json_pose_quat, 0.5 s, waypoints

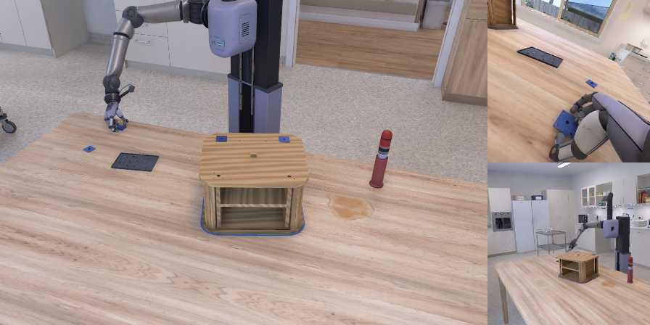R 530 -149 -1, -17 42 -89, 93 37 0, 27, tips 13 12 91, 13 67 91, 5 37 62, -8 34 55. Base. Camera 1343 1304 912, -60 -57 -56, -69 72 1
{"arm": {"position": [0.530, -0.149, -0.001], "rotation": [0.194, -0.545, -0.805, -0.131], "gripper": 0.027, "thumb": [0.013, 0.012, 0.091], "index": [0.013, 0.067, 0.091], "middle": [0.005, 0.037, 0.062], "ring": [-0.008, 0.034, 0.055]}, "base": [0.000, 0.000, 0.000]}

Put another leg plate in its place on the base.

{"arm": {"position": [0.530, -0.149, 0.002], "gripper": 0.017, "thumb": [0.014, 0.019, 0.090], "index": [0.014, 0.059, 0.090], "middle": [0.005, 0.037, 0.059], "ring": [-0.008, 0.034, 0.052]}}
